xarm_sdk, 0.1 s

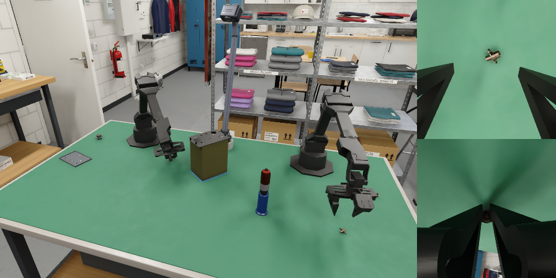R 218 -223 776, -60 -13 -79, 42 -89 -18, 7. L 500 557 842, 1 0 -100, -20 98 0, 62. Camera 1341 318 1507, -85 -26 -45, -29 96 0
right.set_servo_cartesian([217.6, -223.3, 775.7, -167.5, 35.8, 33.0])
right.set_gripper_position(90)
left.set_servo_cartesian([500.2, 557.1, 842.4, 179.9, 0.7, -168.4])
left.set_gripper_position(794)

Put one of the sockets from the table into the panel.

right.set_servo_cartesian([216.6, -224.1, 776.7, -167.4, 36.2, 33.1])
right.set_gripper_position(29)
left.set_servo_cartesian([500.1, 557.0, 842.3, 179.9, 0.6, -168.5])
